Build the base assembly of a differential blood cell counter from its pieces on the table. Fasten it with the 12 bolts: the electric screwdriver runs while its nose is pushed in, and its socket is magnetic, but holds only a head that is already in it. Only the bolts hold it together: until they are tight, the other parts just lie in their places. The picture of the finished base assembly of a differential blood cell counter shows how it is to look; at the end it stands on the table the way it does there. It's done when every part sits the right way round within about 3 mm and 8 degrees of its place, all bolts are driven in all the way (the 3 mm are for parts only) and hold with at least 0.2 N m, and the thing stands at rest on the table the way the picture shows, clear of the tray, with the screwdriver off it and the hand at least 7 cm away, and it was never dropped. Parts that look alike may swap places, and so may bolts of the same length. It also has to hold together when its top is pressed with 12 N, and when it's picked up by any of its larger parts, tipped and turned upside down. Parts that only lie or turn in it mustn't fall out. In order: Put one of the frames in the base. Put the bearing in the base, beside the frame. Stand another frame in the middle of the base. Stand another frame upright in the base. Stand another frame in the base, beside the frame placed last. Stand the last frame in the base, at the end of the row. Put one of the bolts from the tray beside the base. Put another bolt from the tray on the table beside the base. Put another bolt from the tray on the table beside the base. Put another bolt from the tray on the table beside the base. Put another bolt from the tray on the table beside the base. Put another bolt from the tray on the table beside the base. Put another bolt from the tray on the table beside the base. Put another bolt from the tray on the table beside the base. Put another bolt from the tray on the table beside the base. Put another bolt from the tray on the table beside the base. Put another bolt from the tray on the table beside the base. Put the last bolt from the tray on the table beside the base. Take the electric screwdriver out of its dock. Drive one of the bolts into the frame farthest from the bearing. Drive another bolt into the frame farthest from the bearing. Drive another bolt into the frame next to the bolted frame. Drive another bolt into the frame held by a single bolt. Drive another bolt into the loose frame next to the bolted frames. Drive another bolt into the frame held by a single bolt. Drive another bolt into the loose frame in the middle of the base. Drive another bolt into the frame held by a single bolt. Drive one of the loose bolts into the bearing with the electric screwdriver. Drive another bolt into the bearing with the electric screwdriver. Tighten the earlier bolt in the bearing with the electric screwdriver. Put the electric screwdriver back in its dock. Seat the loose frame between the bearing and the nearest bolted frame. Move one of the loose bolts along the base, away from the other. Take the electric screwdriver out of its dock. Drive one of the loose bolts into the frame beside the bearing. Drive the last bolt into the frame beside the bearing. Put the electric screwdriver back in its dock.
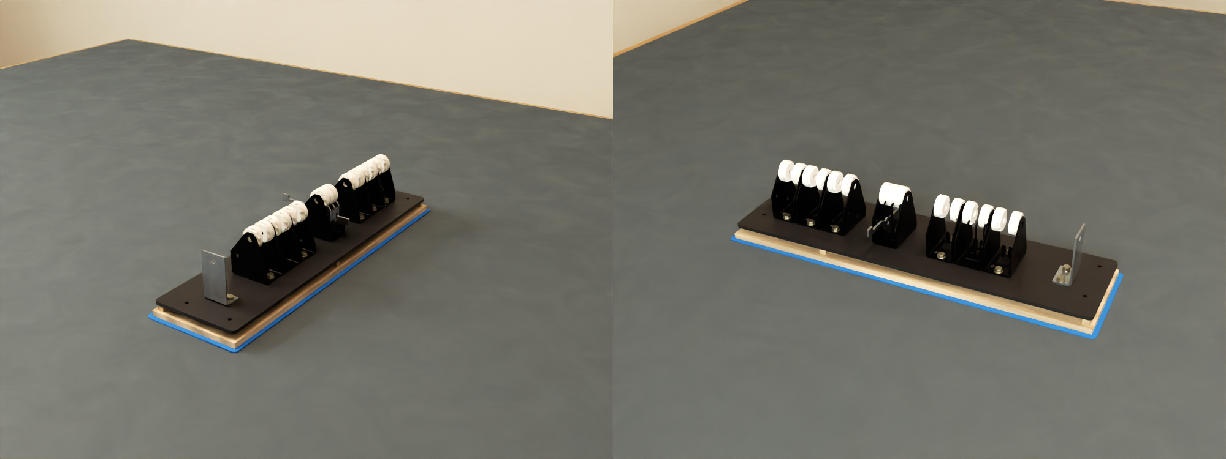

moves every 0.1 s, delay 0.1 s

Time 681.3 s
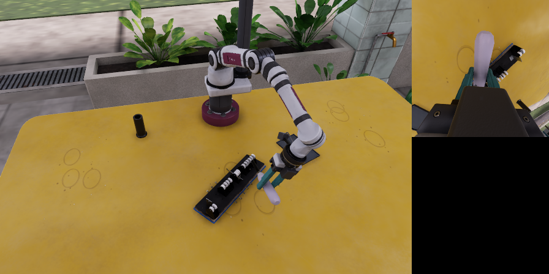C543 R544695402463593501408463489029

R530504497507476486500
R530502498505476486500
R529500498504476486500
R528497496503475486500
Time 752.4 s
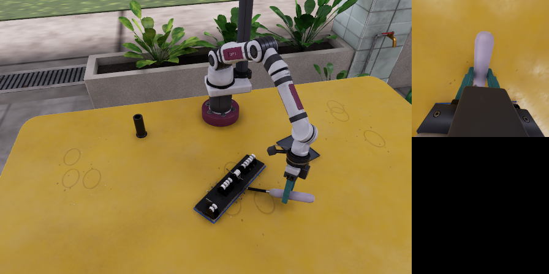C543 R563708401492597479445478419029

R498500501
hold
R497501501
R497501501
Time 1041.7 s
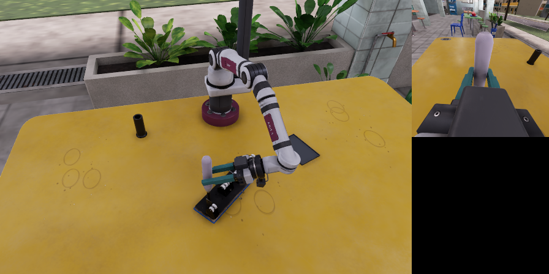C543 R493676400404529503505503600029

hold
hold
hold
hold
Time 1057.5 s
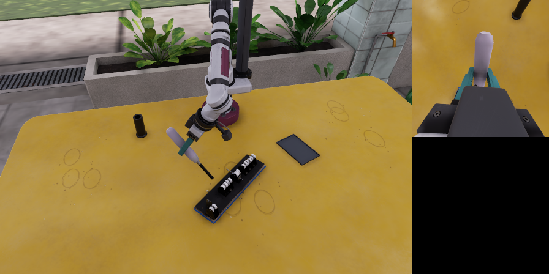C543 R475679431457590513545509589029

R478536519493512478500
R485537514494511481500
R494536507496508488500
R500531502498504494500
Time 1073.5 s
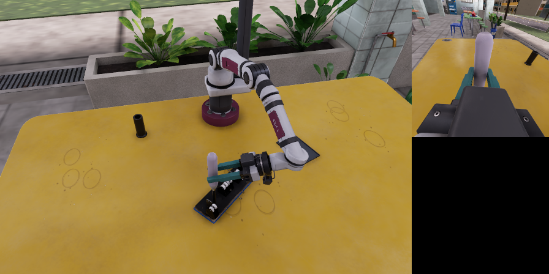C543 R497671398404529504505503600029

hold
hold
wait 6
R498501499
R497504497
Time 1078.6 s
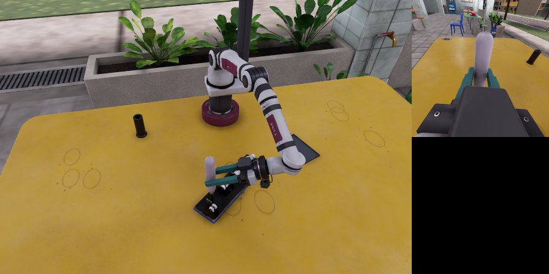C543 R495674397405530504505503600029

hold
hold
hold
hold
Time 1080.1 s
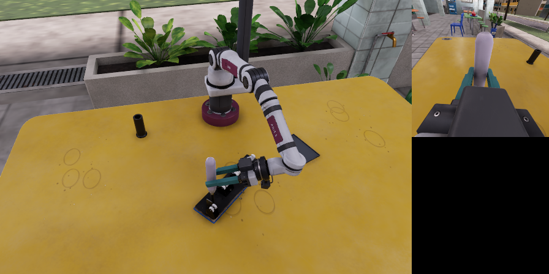C543 R496675397404529504505503600029

hold
hold
R500501501
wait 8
R500501500
hold
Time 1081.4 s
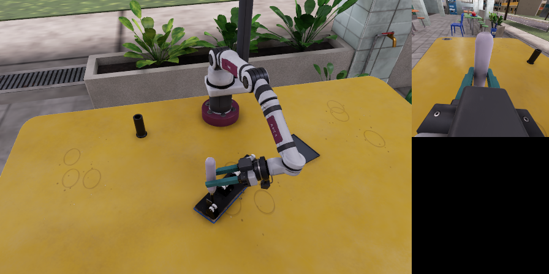C543 R496675397404529504505503600029

R501500499
hold
R501500500
R500500501
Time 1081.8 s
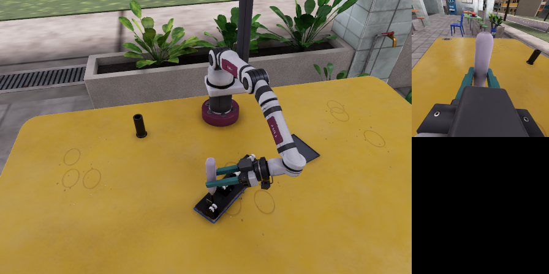C543 R496675397404529504505503600029

R500500502
hold
R500499501
R499500500
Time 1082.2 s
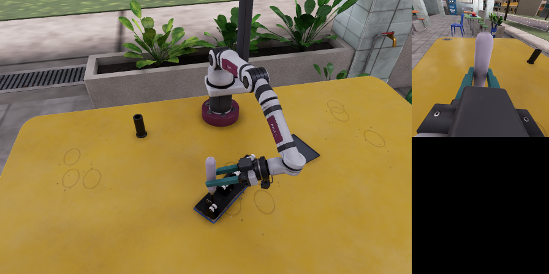C543 R496675397404529503505504600029

R499500499
R500500499
R501500499
hold
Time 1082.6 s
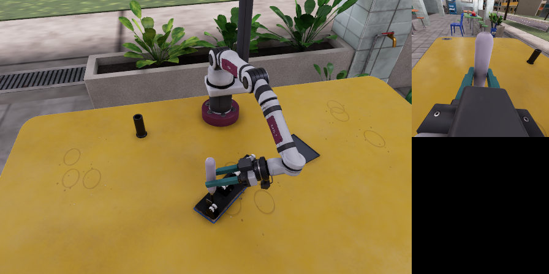C543 R496675397404529504505503600029

hold
R501501500
R501501501
hold
R499501500
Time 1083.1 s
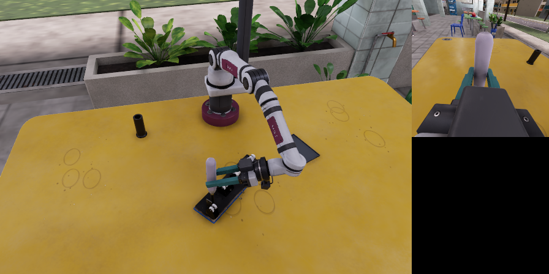C543 R496675397404529504505503600029

hold
hold
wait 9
R499502500
R499503500
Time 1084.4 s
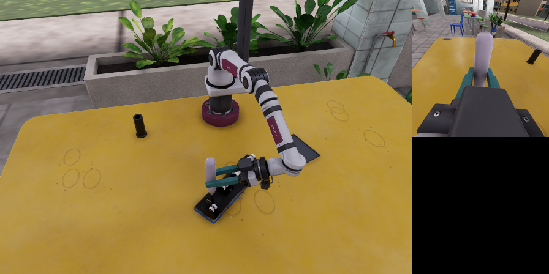C543 R496675397404529504505503600029

R500504499
hold
R499503500
hold
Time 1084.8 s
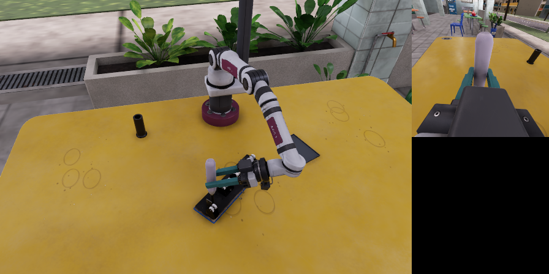C543 R496676397404529504505502600029

R500502500
hold
hold
hold
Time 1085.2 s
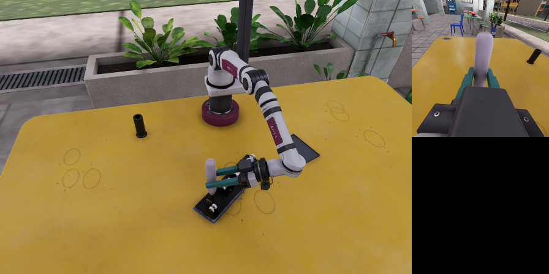C543 R496676397404529504505503600029

hold
hold
R499503500
hold
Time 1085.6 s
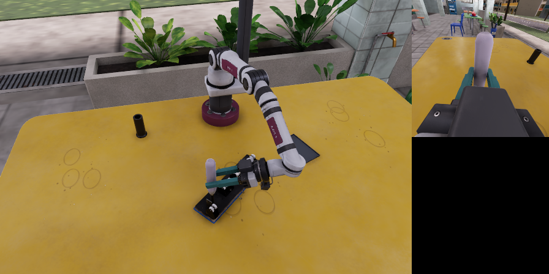C543 R496676397404529504505503600029

hold
hold
hold
R500502501
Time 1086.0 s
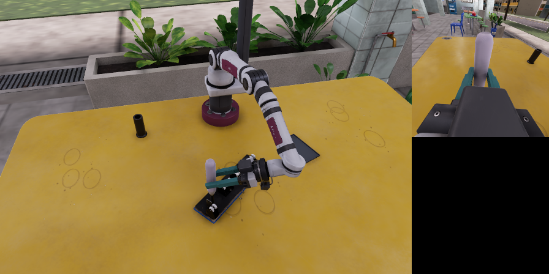C543 R496676397404529504505503600029

hold
hold
hold
hold
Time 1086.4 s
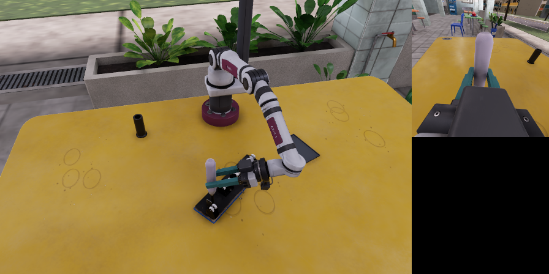C543 R496676397404529504505503600029

hold
hold
hold
hold
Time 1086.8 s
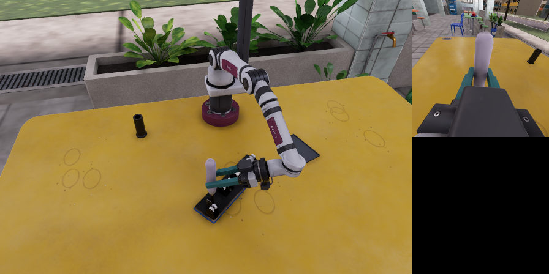C543 R496676397404529504505503600029

hold
R500503501
hold
hold
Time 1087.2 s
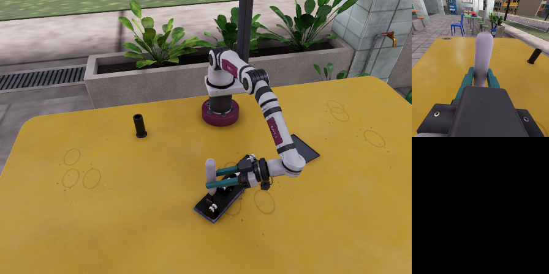C543 R496677397404529504505503600029

hold
hold
hold
hold
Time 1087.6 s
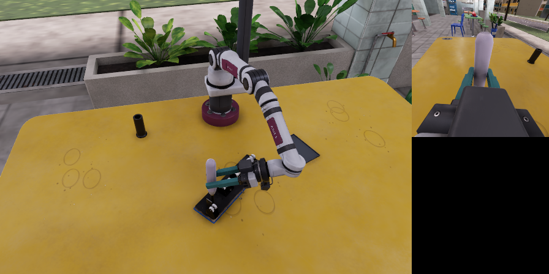C543 R496677397404529503504503600029

R499502501
hold
hold
hold
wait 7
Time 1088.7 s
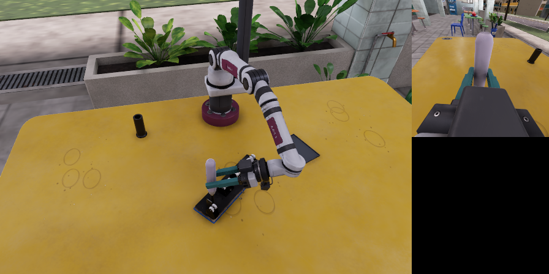C543 R496677397404529503505503600029

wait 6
R499501501
R499499501
R499496501
R499495501
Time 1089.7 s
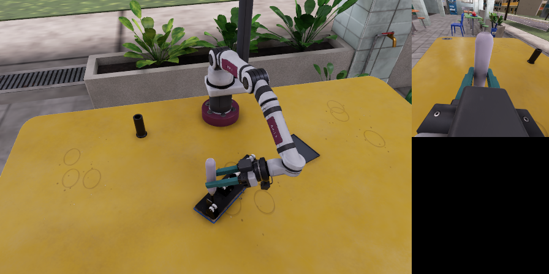C543 R496676397404529503505503600029

R499493501
R498495502
R497496503
R496497503
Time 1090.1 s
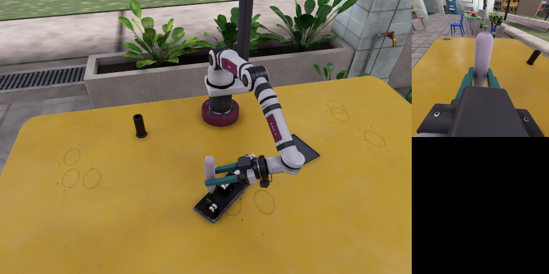C543 R495674398404529504505503600029

R496497503
R497498504
R497500504
R497502503
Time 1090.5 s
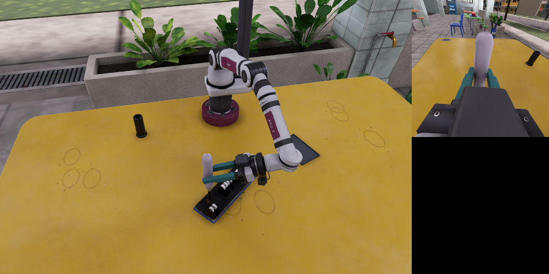C543 R493674400404529504505503600029

R498502501
hold
R500501500
R500501500
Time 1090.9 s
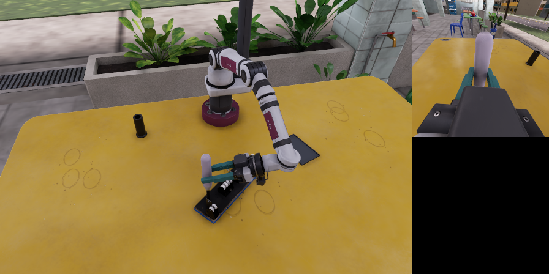C543 R492674400404529504505503600029

R500501500
R500501499
R501502499
R501502500
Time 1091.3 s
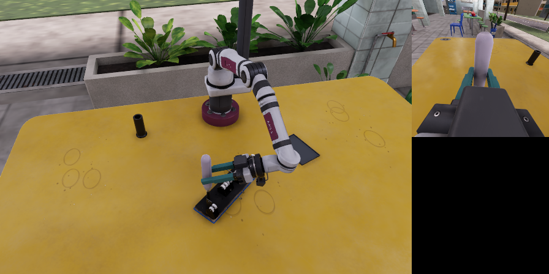C543 R493675400404529504505503600029

R501502500
R500503499
hold
R500501500
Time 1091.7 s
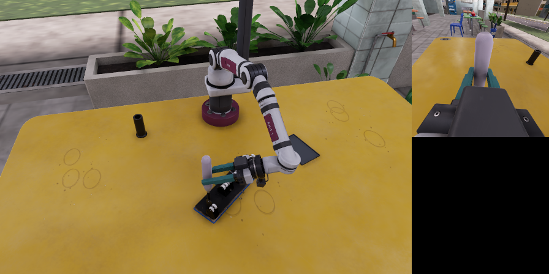C543 R493676399404529504505503600029

hold
R500502500
R500503500
R500503500
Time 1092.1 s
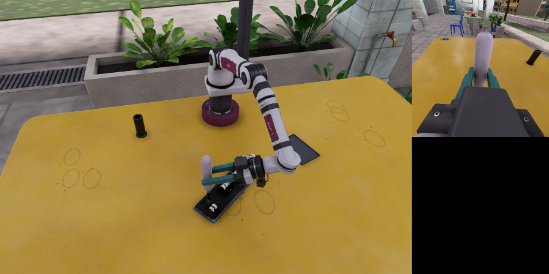C543 R493676399404529504505503600029

R500503501
R500503501
R500503500
hold
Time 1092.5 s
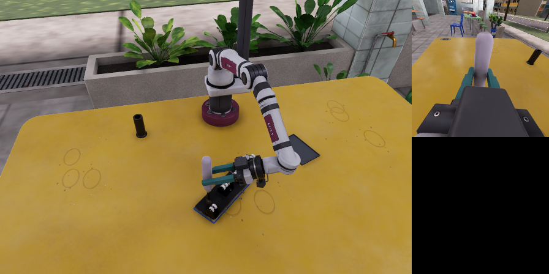C543 R493676399404529504505503600029

hold
hold
R500503500
hold
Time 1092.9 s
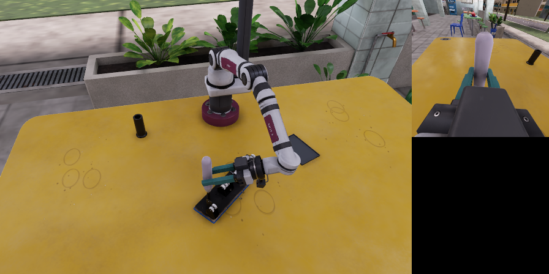C543 R493677399404529504505503600029

hold
hold
hold
hold
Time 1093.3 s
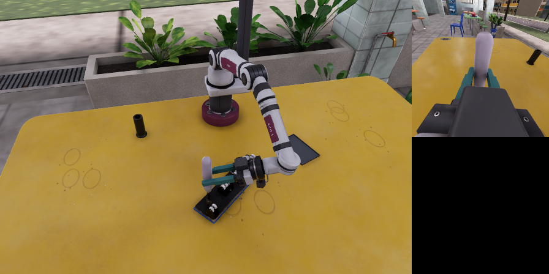C543 R493677399404529504505503600029

hold
hold
hold
hold
